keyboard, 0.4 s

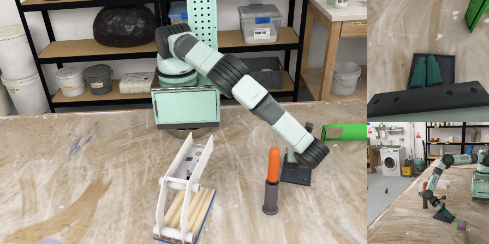R 337 792 974, 7 66 75, 100 0 -9, 6. Camera 1579, -4 54 84, 100 8 0

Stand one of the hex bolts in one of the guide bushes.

> r12 x6
